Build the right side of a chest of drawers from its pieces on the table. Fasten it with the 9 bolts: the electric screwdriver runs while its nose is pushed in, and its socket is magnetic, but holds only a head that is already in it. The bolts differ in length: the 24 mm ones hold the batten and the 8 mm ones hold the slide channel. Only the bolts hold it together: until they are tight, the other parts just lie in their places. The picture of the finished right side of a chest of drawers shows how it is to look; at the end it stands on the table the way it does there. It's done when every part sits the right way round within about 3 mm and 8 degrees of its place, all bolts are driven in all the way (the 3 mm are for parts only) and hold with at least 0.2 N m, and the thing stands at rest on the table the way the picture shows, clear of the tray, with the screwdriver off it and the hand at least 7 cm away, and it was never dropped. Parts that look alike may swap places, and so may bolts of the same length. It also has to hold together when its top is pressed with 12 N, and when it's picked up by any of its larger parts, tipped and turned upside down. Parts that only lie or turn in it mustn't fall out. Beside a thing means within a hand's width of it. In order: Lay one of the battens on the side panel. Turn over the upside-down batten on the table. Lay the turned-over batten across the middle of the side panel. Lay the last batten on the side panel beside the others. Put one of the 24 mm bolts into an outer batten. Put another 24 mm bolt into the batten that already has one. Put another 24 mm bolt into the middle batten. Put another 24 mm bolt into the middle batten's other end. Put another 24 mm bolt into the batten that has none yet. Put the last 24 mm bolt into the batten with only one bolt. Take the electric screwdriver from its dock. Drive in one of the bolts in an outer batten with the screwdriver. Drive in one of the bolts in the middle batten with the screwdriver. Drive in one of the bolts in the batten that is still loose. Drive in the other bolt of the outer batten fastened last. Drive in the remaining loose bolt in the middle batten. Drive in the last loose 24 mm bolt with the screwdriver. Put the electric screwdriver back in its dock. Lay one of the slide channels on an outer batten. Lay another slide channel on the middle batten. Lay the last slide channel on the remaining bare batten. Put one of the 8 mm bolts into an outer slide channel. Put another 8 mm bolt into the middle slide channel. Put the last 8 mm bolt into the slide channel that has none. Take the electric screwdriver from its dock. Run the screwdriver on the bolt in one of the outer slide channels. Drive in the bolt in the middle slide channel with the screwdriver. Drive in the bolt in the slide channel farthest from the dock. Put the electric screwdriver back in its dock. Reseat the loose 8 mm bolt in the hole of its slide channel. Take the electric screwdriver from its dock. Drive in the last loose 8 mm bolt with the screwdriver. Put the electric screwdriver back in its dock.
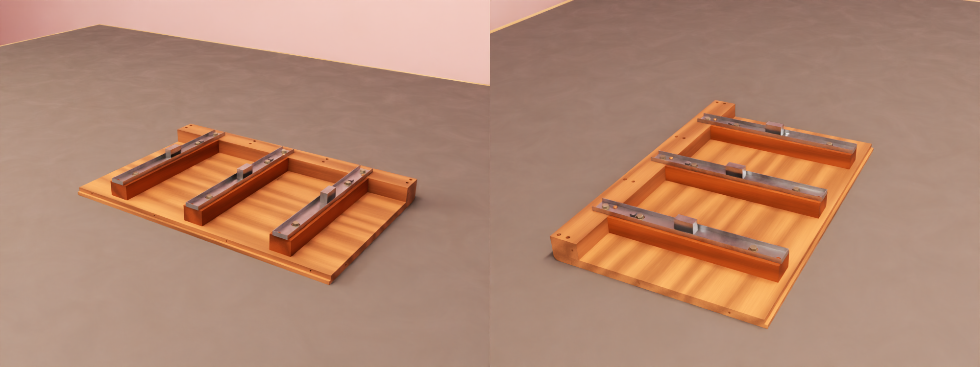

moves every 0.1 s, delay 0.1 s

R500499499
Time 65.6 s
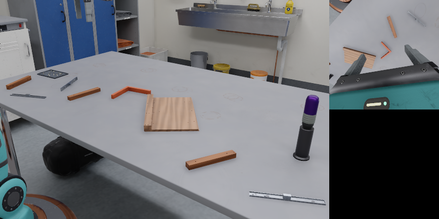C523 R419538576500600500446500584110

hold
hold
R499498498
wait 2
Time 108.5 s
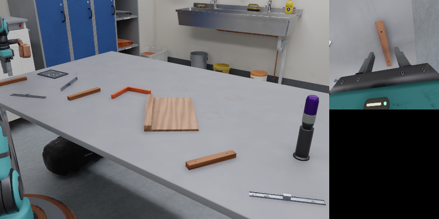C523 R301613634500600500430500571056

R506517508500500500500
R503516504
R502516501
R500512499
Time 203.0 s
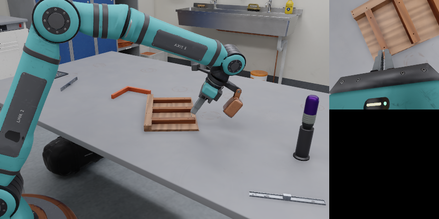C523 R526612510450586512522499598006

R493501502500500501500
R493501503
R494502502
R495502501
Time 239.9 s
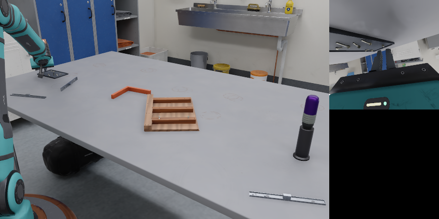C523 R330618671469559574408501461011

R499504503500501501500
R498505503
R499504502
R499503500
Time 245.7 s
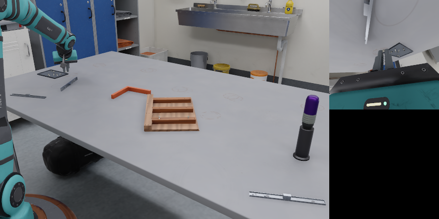C523 R373611643478582552407498463006

R553497463488501496500
R553497463488500495500
R553496463488500495500
R552497463489500495500
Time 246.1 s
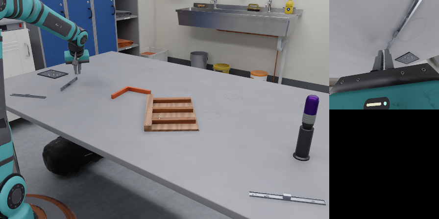C523 R392610630482590541407498464006

R553498463489501496500
R553498464489501496500
R554498464488501495500
R553498465488500495500
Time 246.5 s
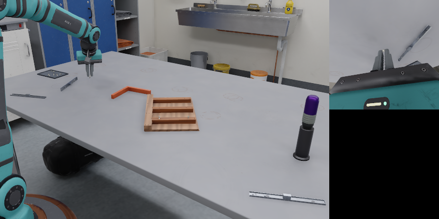C523 R410610617487595529406498465006

R553497465489500495500
R552497465489500495500
R552497464489501495500
R552497464488501495500
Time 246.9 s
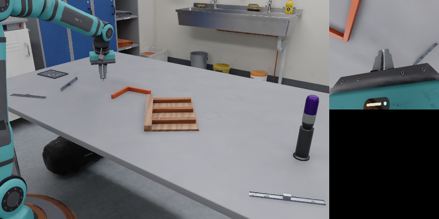C523 R429609605492598516406498466006

R552497464488500496500
R552496464489500496500
R552497463489500495500
R552497463489501495500
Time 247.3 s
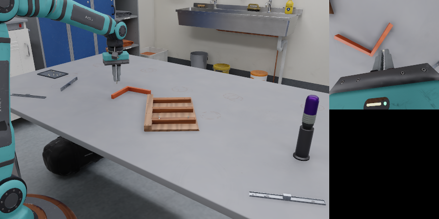C523 R447609593497600502406498467006

R552498464489500495500
R552498465489500495500
R552498465489500495500
R552498464489500495500
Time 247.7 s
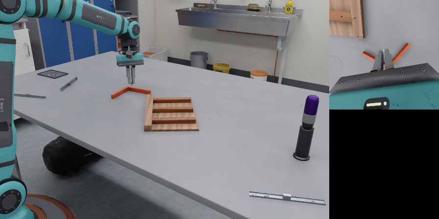C523 R463608581502600491405499468006

R552497463489500495500
R553497463488500495500
R553497463488501495500
R553497463489501495500
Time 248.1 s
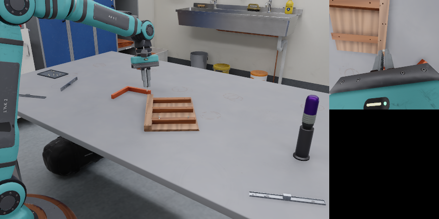C523 R481608569507597478405500469006

R552498463489500495500
R552498463489500495500
R553497463489500495500
R550498464489500496500
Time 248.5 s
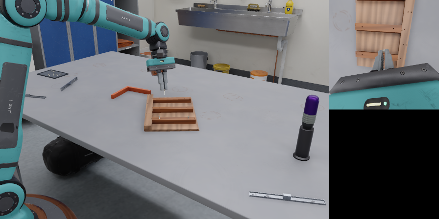C523 R502607554513592464405502470006

R546498469491500496500
R535503476493500497500
R522510485495500498500
R509513492
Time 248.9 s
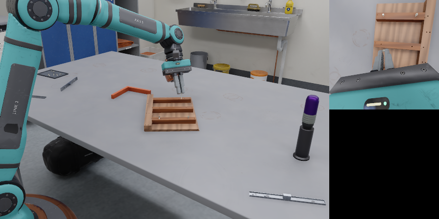C523 R518607543517587453404503471006

R502513497
R499508499
hold
hold
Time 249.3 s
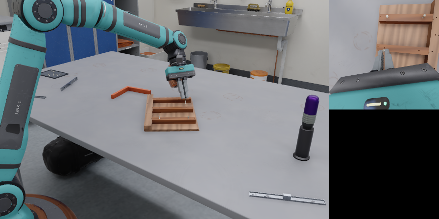C523 R520611541517586451404502471006

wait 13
R500499499
R500500497
R501501495500500499500
R501502493
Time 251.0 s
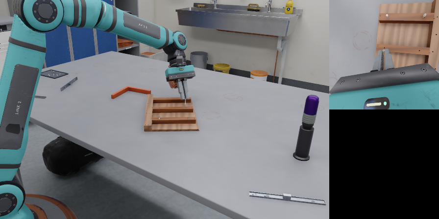C523 R520612541517586451405502470006

R502502493501499499500
R501502493
R501502495
R500502497500500500500
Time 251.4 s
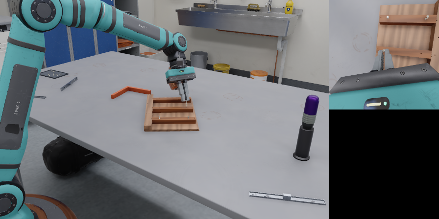C523 R521613539518586452405503470006

R500502499
R500502499
hold
R500500499
